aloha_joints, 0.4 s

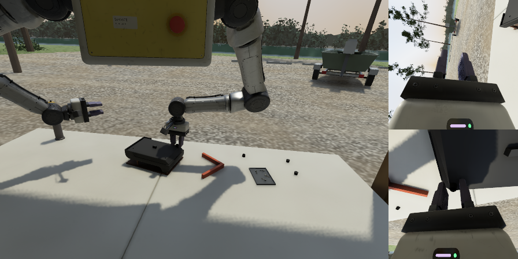R joints 25 31 -84 112 29 -84 106, 246 -87 846, -2 1 -100, 42 91 0, 27. L joints 29 70 -91 107 32 46 96, 317 251 995, 43 -90 0, 0 0 -100, 26. Torso joints 523. Base. Camera -604 -33 1287, 91 -14 -40, -14 -99 3
[0.505, 1.225, -1.596, 1.864, 0.563, 0.801, 1.682, 0.27, 0.437, 0.549, -1.464, 1.962, 0.507, -1.471, 1.849, 0.28, 0.523, 0.000, 0.000, 0.000]

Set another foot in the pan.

[0.505, 1.224, -1.596, 1.864, 0.563, 0.801, 1.682, 0.27, 0.447, 0.564, -1.466, 1.988, 0.517, -1.481, 1.855, 0.28, 0.523, 0.000, 0.000, 0.000]
